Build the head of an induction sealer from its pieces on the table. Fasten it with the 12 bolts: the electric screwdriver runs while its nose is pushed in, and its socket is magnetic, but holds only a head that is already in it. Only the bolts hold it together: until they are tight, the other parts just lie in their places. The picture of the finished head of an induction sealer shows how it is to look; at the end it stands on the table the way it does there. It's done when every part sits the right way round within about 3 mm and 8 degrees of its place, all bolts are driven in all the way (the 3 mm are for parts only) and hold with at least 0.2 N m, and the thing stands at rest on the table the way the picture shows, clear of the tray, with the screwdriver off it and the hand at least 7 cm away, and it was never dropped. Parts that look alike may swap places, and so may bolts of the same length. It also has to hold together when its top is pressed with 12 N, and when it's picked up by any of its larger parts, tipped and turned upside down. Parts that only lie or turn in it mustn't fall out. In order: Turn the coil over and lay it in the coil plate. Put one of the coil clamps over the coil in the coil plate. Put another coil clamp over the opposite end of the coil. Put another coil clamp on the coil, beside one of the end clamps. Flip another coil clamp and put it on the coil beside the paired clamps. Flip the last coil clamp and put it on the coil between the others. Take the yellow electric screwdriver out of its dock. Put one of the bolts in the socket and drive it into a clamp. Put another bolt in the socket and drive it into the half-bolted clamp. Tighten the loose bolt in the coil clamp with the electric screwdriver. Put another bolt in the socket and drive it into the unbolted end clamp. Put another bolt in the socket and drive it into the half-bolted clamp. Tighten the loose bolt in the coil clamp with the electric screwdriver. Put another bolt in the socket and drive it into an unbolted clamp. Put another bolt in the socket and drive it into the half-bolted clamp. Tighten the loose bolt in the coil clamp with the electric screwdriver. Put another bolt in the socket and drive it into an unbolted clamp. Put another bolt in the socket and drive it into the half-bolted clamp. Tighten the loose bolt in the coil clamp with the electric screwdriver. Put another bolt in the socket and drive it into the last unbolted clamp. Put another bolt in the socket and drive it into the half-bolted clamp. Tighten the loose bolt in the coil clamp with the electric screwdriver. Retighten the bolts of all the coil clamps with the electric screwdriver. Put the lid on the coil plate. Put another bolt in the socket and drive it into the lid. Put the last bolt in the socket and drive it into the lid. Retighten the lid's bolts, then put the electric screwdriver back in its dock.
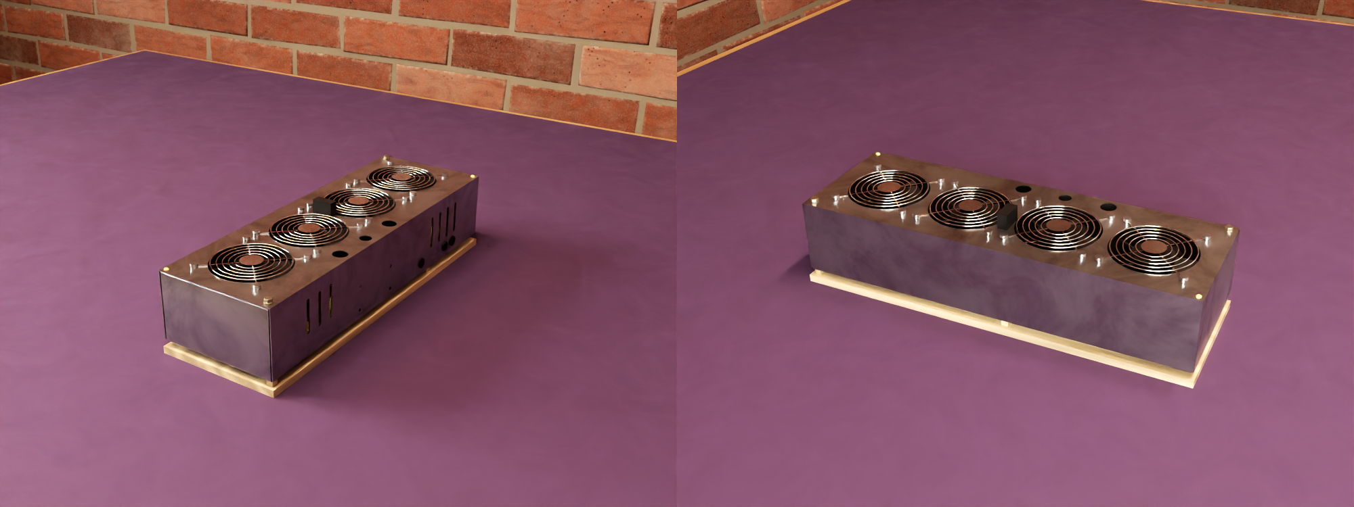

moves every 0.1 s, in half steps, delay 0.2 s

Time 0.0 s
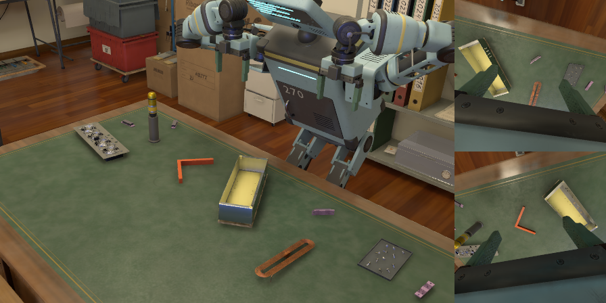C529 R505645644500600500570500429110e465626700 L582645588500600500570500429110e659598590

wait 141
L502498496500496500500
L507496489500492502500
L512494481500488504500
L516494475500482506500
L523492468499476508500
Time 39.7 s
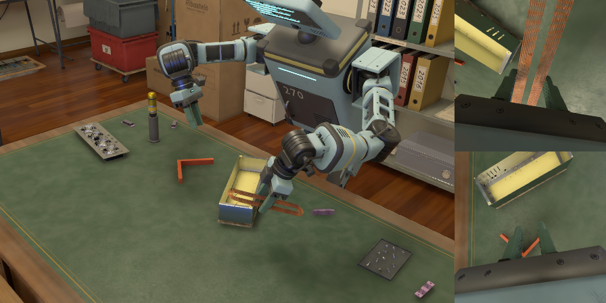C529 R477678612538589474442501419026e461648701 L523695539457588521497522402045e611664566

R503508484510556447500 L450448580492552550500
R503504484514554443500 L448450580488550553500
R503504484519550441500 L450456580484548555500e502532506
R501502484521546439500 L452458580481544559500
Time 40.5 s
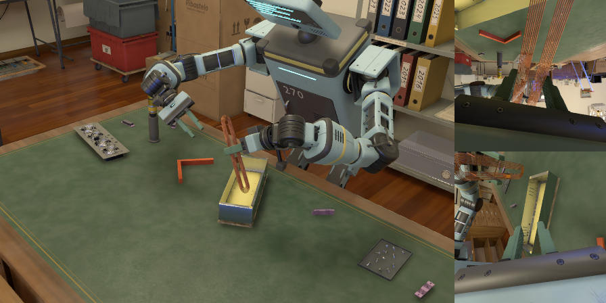C529 R478680605570549448436575484026e460664707 L502674574426546549435468431045e610678570

R499502484529524432500 L472474552483516543500
R499502484531520432500 L481482537490510529500
R499502486534516430500 L490490519495506518500
R497500488534510430500 L495496508497502508500
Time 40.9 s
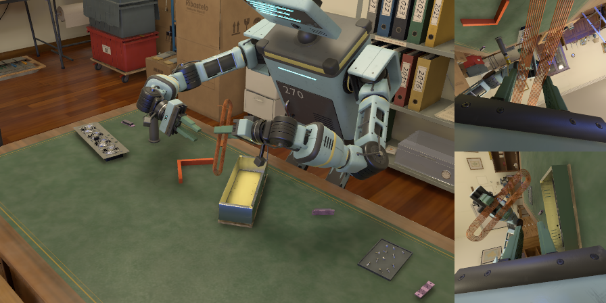C529 R478681602579523443480597512026e463672705 L496668586421527555441440445045e606686574

R497500488534504430500
R497500486534500430500 L500500500
R501498484533498434500
R510498481529494442500
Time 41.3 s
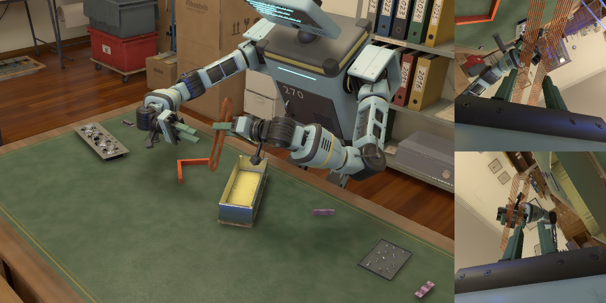C529 R477681599581498441526591533026e466677701 L495667587421525555443437447045e606687575

R522492476522492454500
R537488469514494469500
R541486469507496483500
R534490479503498492500
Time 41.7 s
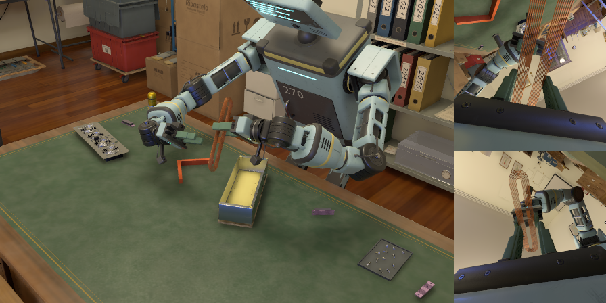C529 R482679594578476442558564551026e473683693 L495667587421525555443438447045e606686574

R521494488
R508498495
hold
hold
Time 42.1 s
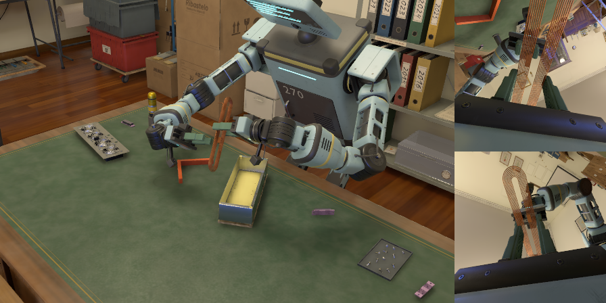C529 R486678590578474443559561552026e475683691 L495667587421525555443438447045e606686574

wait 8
R502498498
R515492485500498502500
R532486470500494502500
R543484465
R542486471
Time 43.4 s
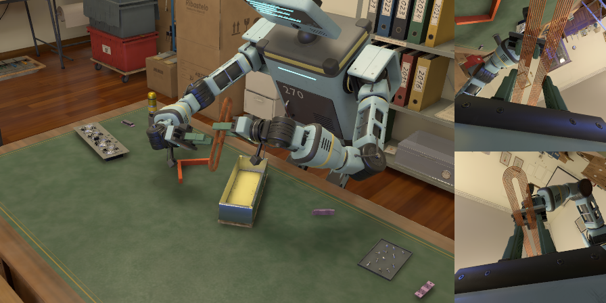C529 R489677588578474444558562553026e477681687 L495667587421525555443438447045e606686574

R530490480
R517494489
R508498495
hold
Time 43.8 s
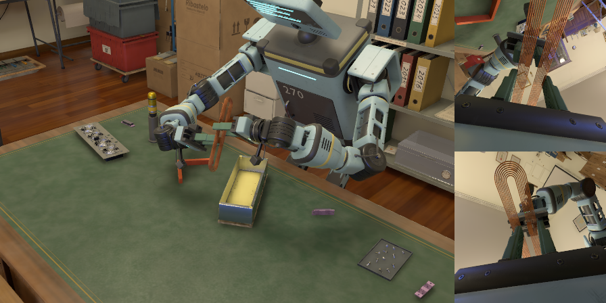C529 R496674582579474445557562554026e479681684 L495667587421525555443438447045e606686574

hold
R500500502500500500474
hold
R500500500
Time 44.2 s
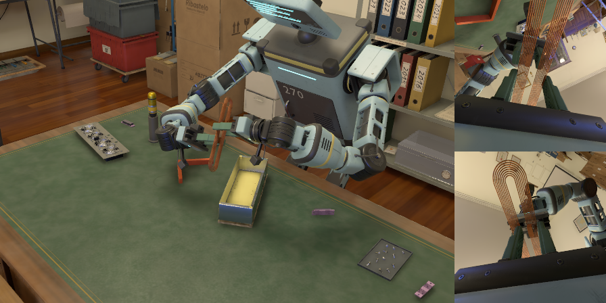C529 R497674582579474445557562554025e479681684 L495667587421525555443438447045e606686574

hold
hold
hold
hold
hold
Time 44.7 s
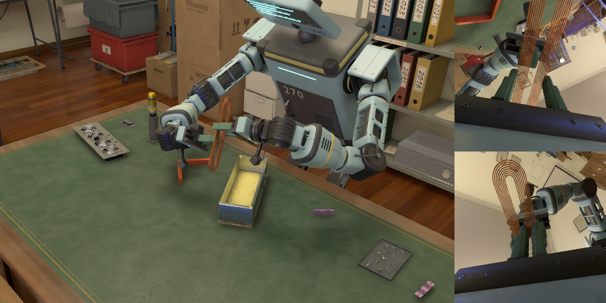C529 R497674582579474445557562554007e479681684 L495667587421525555443438447045e606686574

hold
hold
hold
L500500500500500500521
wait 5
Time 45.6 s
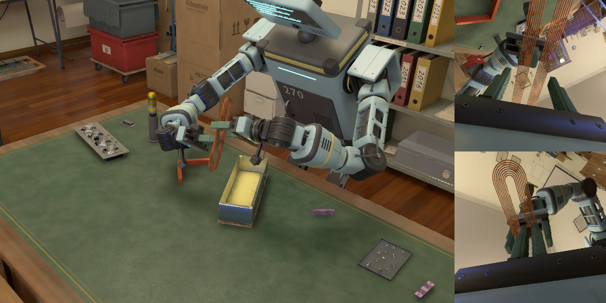C529 R497674582579474445557562554007e479681684 L495667587421525555443437447066e606686574

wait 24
L504498498e506492496
L513496493
R498500502 L527492482
R494502504 L547490470
R487504507 L557488464498500498500
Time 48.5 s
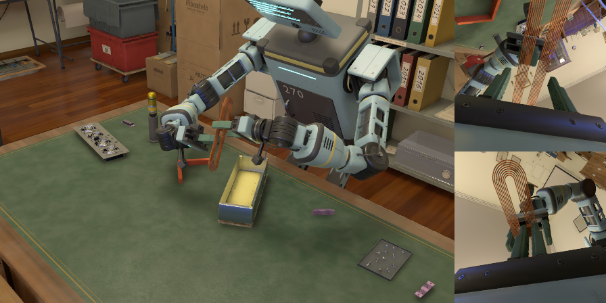C529 R497674582579474445557562554007e479681684 L497667586421525555443438447066e607685574

R481506513 L555492466496500494500
R477506514 L550508470491502485500
R481504513 L548528472482502475500
R491502507 L548548472473500462500
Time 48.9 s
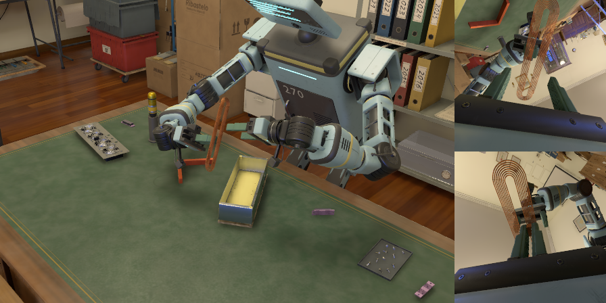C529 R494675584579475445557562554007e479681685 L508665578421529554441438448066e616684572

R498502502 L556562470468500451500
R500500500 L563568467464500445500e520448481
L565570463462500443500
L563566465464500447500
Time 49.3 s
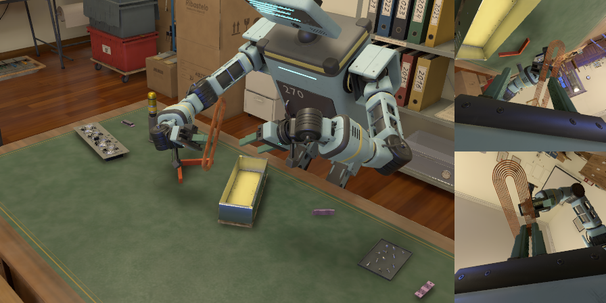C529 R492676585579474445557562554007e478681686 L520676572435561545424449460066e621676568

L557558468468500451500
L544546473473500460500
L529530482482500473500
L517516491489500485500
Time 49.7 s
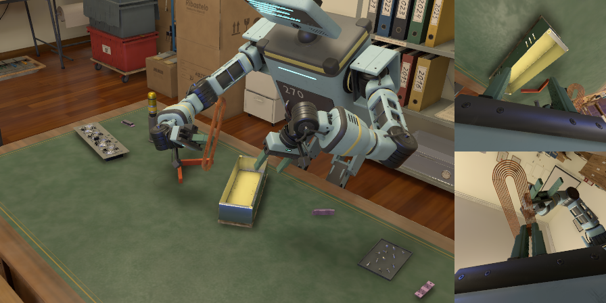C529 R492675585579474445557562554007e478681686 L534691563467591523408474471066e622667565

hold
hold
L500500500
hold
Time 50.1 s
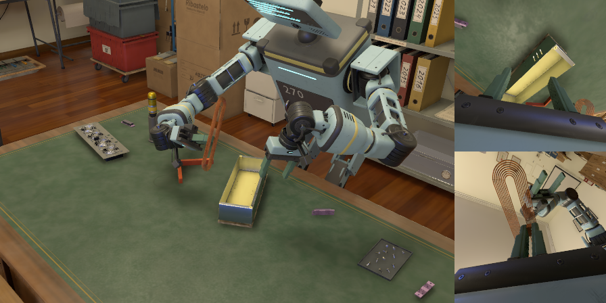C529 R492675585579474445557562554007e478681686 L536693562473594519406478472066e622667565

hold
B500503500
B500510500
B501518500
B501524500
B501527500
B501525500
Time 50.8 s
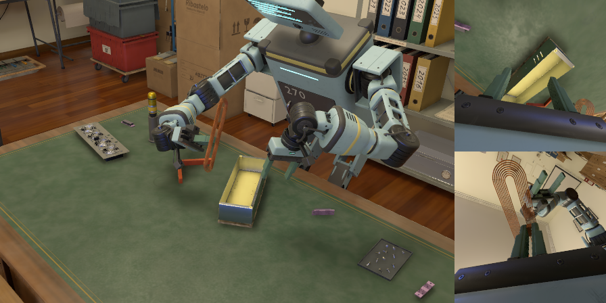C529 R495675582579474445557562554007e482681681 L539693558473594518406478472066e626667560

B501519500
B500510501
hold
hold
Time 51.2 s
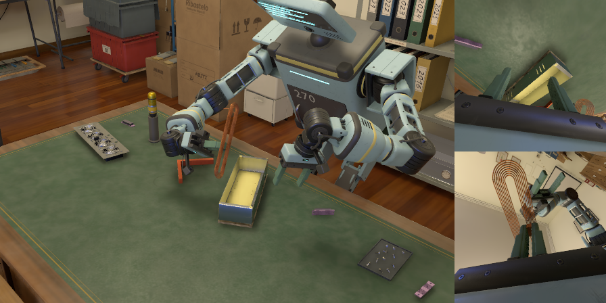C529 R502675574579475445557562554007e488681675 L546693551473594519406478472066e632667554

hold
hold
hold
hold
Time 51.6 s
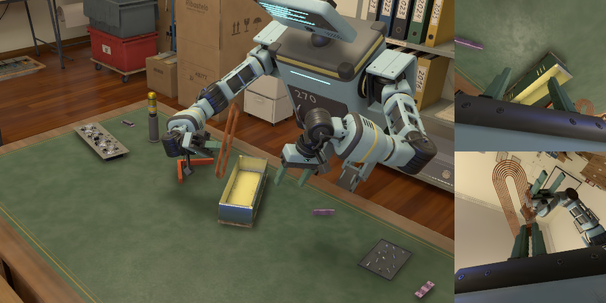C529 R502675575579474445557562554007e488681675 L546693551473594518406478472066e632667554

hold
hold
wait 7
R502502500500500504500
R504506500499502510500
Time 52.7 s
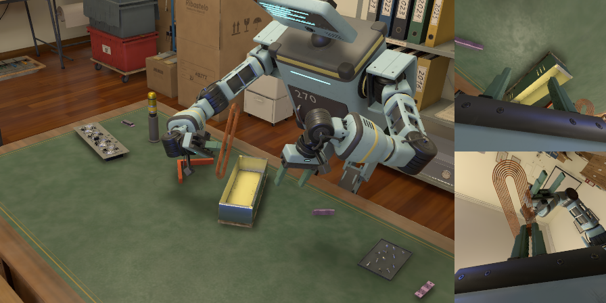C529 R502675574579474445557562554007e488681675 L546693551473594519406478472066e632667554

R508512503500504522500
R510520505499504536500
R511526509500502550500
R515532509499500560500
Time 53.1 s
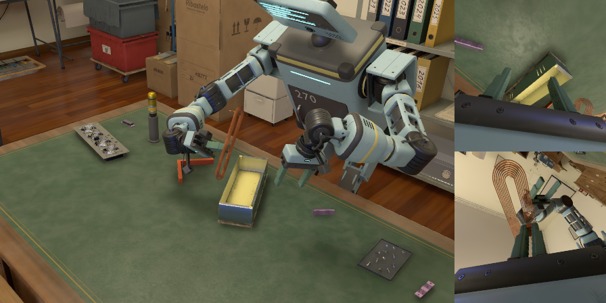C529 R504678575581487443548570552007e485680678 L546693551473594519406478472066e632667554

R515536511499498566500
R513538511499494568500
R511536513501490566500
R511536513503486564500
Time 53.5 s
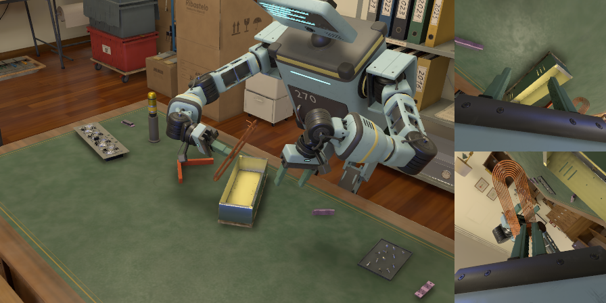C529 R507684577580521444515584553007e480674682 L546693551473594519406478472066e632667554

R509536513503482564500
R509536515505480565500
R509534515507476563500
R509532515509474561500
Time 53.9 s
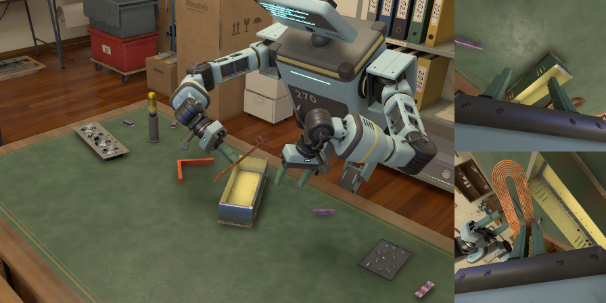C529 R509693580563563455462576553007e477659681 L546693551473594519406478472066e632667554

R507530515511470559500
R505530516514468557500
R505528516518468554500
R507528517520466554500
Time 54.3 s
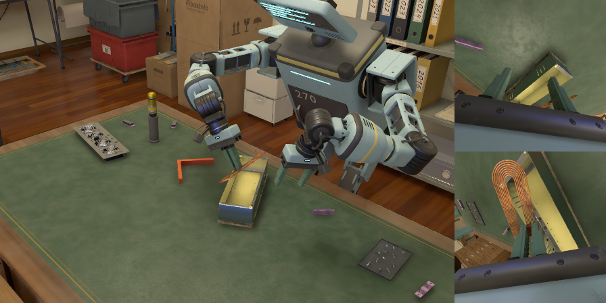C529 R511700583537589473424545546007e481648674 L546693551473594519406478472066e632667554

R505524516520466548500
R503518514521470540500
R501512510518480529500
R502508504511486519500
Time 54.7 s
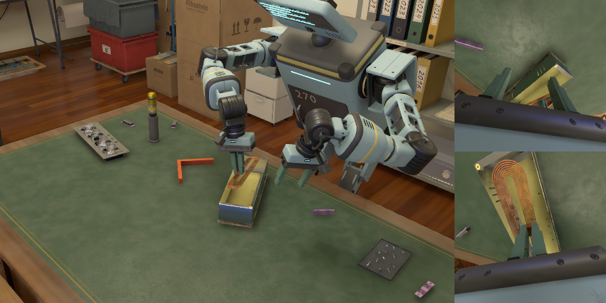C529 R512705586507600493405509529007e490641664 L546693551473594519406478472066e632667554

R502504502505492508500
hold
R500500500
hold
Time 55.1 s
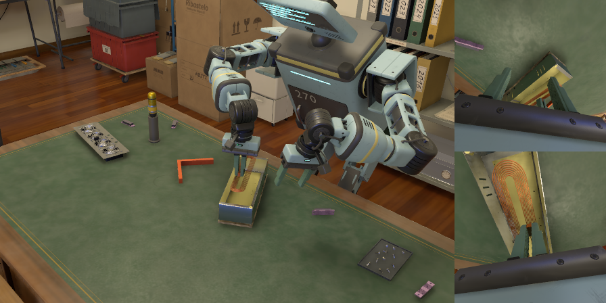C529 R512706587498600499403499522007e494640661 L546693551473594519406478472066e632667554

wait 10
R500500500
R498510500
R496524498
R496536498
R498544500
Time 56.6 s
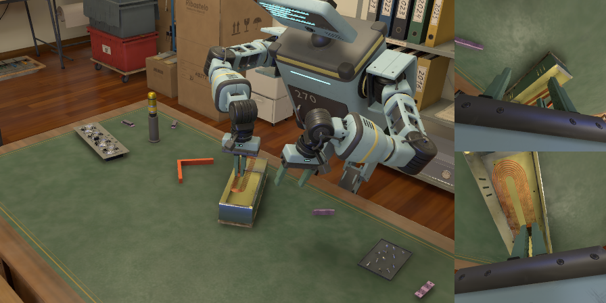C529 R512707587499600499403499522007e494641661 L546693551473594519406478472066e632667554

R500552500
R502558500e506524494
R502550500
R500538500
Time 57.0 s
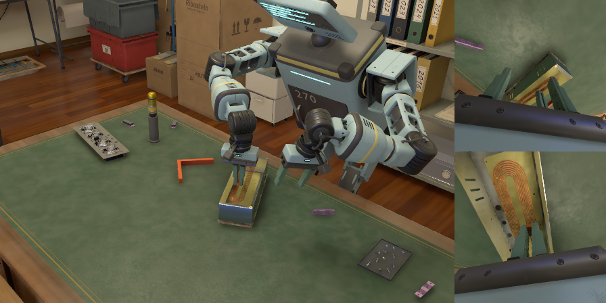C529 R511718586499600499403499522007e495647660 L546693551473594518406478472066e632667554

R498526502
R500514500
R500504500
R500502500498500502500
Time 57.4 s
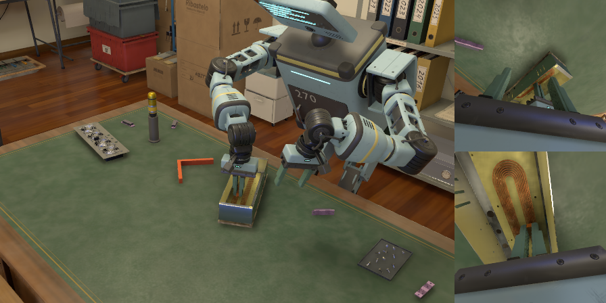C529 R511726587499600499403499522007e496650659 L546693551473594519406478472066e632667554

hold
hold
hold
hold
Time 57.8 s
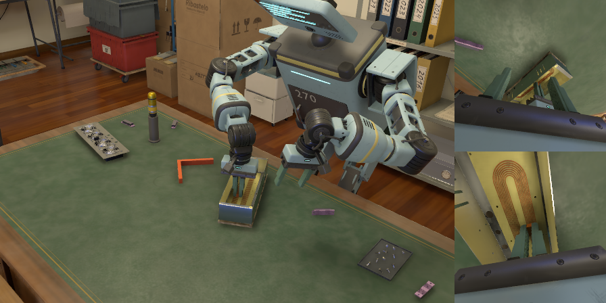C529 R511726587498600499403499522007e496650659 L546693551473594519406478472066e632667554

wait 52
R500502498500500500514
R500502498500500500511
hold
hold
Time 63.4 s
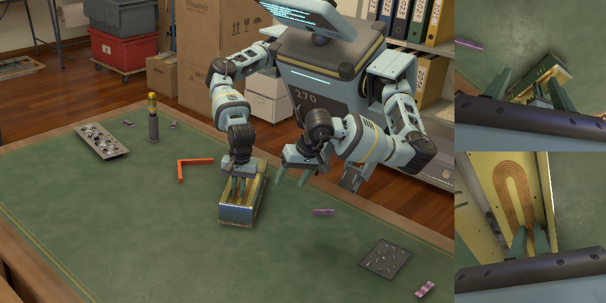C529 R511726587499600499403499523021e496651659 L546693551473594519406478472066e632667554

R500494500
R500482500
R500464500
R500444500
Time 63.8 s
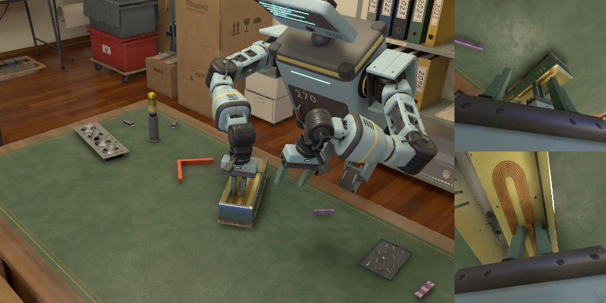C529 R511725586498600499403499522018e496650659 L546693551473594519406478472066e632667554

R500432500500500500540
R500428500500500500540
R500430502500500500540
R500436506500500500527
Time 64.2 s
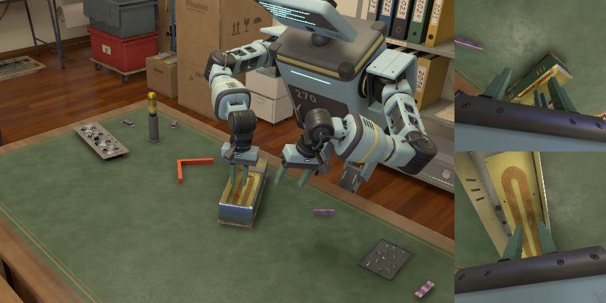C529 R512713586498600499403499522034e495644660 L546693551473594519406478472066e632667554

R497436508
R493424510502502500500
R489410513
R484402519500502500500
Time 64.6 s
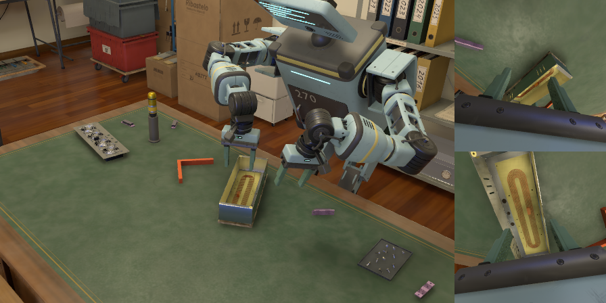C529 R511696588498600499403499523068e493634663 L546693551473594519406478472066e632667554

R476408528500502500500
R463428543500504500500
R449450556500506500500
R441470568502508498500e453476567
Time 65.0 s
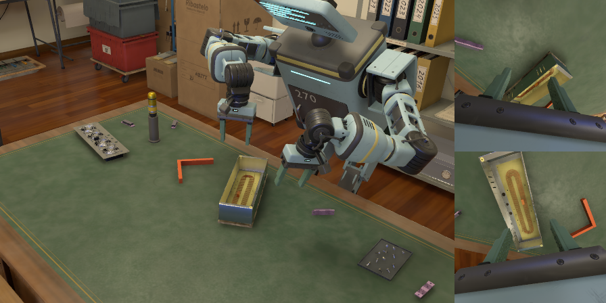C529 R506677594498600498403498525068e489624670 L546693551473594519406478472066e632667554

R434484575502508498500
R432496581500508500500
R429500583500508500500
R427498583502508500500
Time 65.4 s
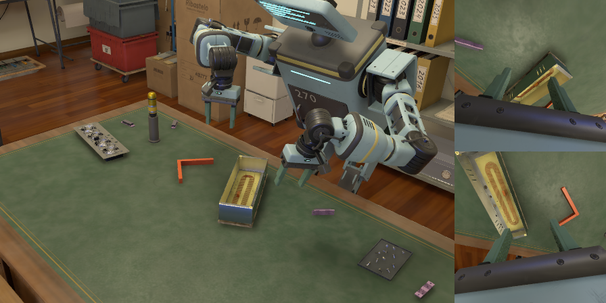C529 R492672611498600499405499531068e478621687 L546693551473594519406478472066e632667554

R427498583502508498500
R432500581500508498500e471504584
R433500581500508500500
R432498579502508500500
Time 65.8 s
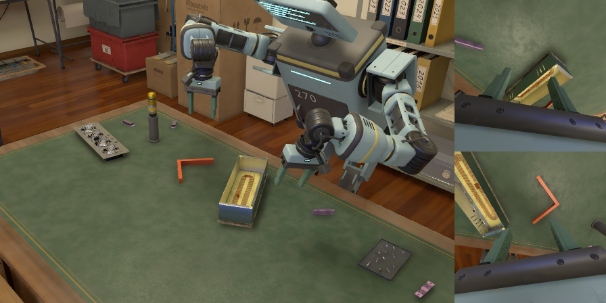C529 R477672629499600499407500536068e470622706 L546693551473594519406478472066e632667554

R430498579502508500500
R429502583502508500500
R429502583500508500500e494512580
R431502583500508500500
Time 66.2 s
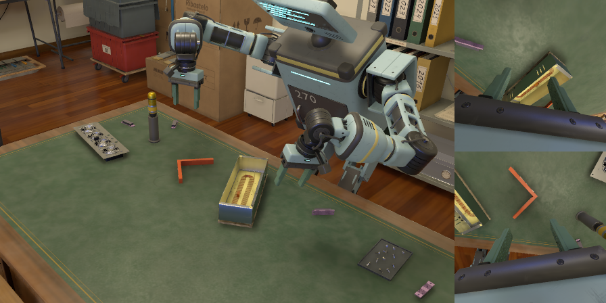C529 R464672644499600499409499541068e468624719 L546693551473594519406478472066e632667554

R432502581500508500500
R430502581502508500500
R430500579502508500500
R430500579500508500500e508512551
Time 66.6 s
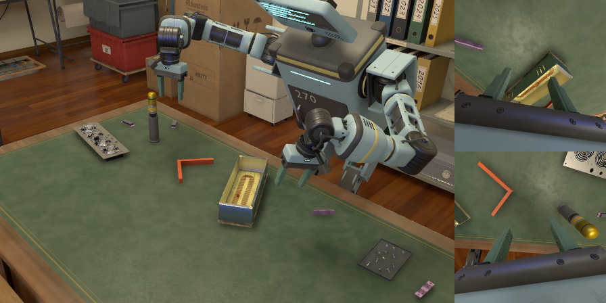C529 R448673665499600499412500547068e467629739 L546693551473594519406478472066e632667554

R430502579500508500500
R432500581500508500500
R430498579502508500500
R428500577502508500500
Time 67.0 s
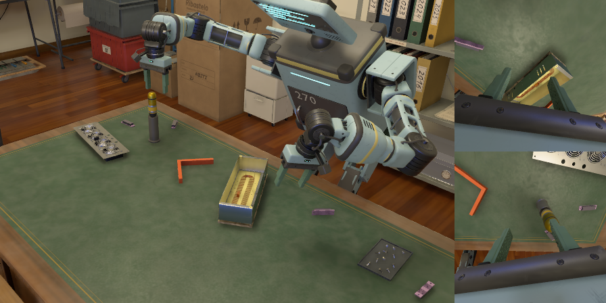C529 R433673683500600499415500552068e469632749 L546693551473594518406478472066e632667554

R428500575500508500500e505502518
R430500577500508500500
R432500579502508500500
R432506581502508500500
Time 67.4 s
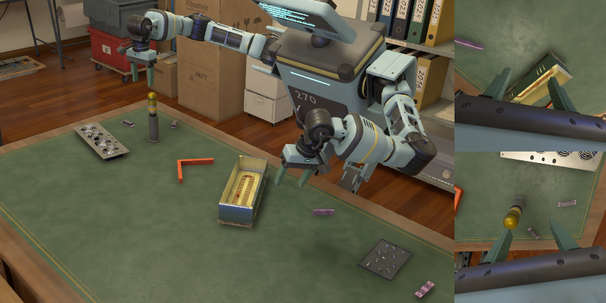C529 R418672700500600499418501557068e470634754 L546693551473594518406478472066e632667554

R434512577500508502500
R443532568500506502500
R454558551502504502500
R467582534502504500500
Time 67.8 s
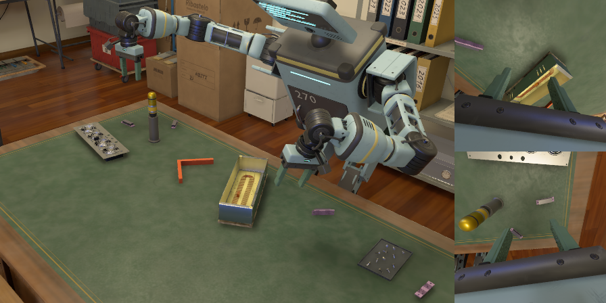C529 R404676717500600499421501562068e470636754 L546693551473594519406478472066e632667554

R478598520
R489606515e500528506
R493604511500502502500
R493592508
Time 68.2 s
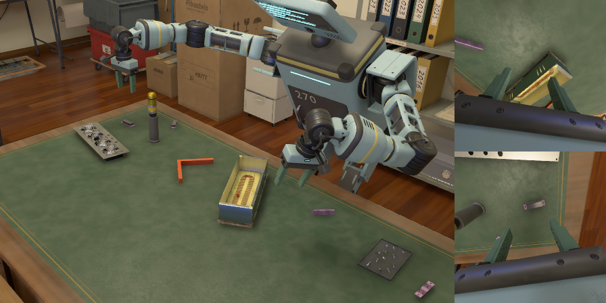C529 R399696722501600500423501563068e469642754 L546693551473594519406478472066e632667554

R494574506
R496548504
R500526502
R500510500
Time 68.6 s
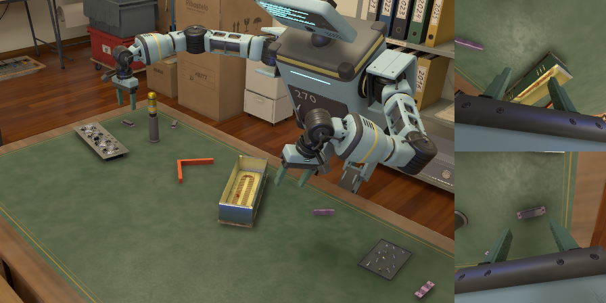C529 R398712724500600500423500564068e468647753 L546693551473594519406478472066e632667554

hold
R500500500
hold
hold
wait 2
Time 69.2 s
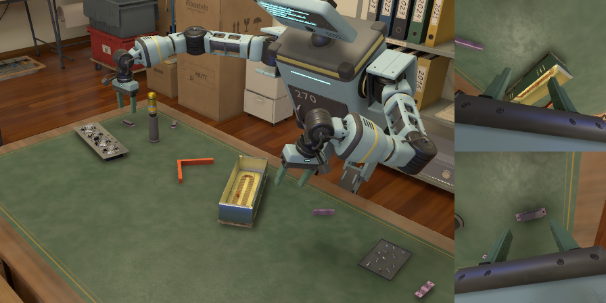C529 R398714724500600500423500564068e468647753 L546693551473594519406478472066e632667554

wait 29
R500500500500500500503
R498520500
R494546500500498500496
R494558500
R496558500
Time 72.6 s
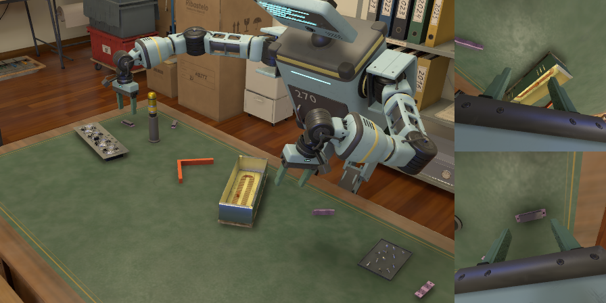C529 R398717724500600500423500564071e468648752 L546693551473594519406478472066e632667554

R500544502
R500530500
R500514498
R500506500
